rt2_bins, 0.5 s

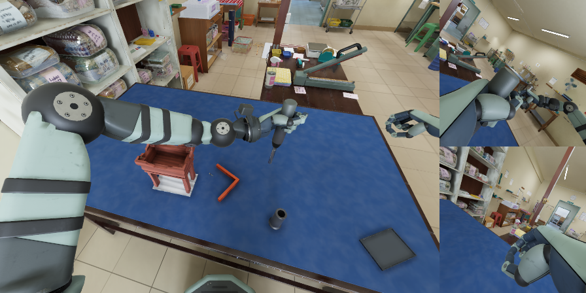R 523 -504 1099, 30 50 -81, 94 -1 35, 0, tips 15 34 90, 16 42 91, 6 37 56, -8 35 50. L 442 -209 1187, -47 -88 3, -88 47 0, 0, tips 29 -55 85, 17 -33 55, 5 -33 55, -8 -30 51. Base. Head 0 48. Camera 134 -4 1460, 67 0 -74, 0 -100 0

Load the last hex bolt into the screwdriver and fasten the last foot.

0 128 128 89 128 128 128 255 128 128 128 128 128 128 128 128 128 128 128 128 128 128 88 128 128 128 255 128 128 128 128 128 128 127 128 129 128 128 128 128 128 128 128 128
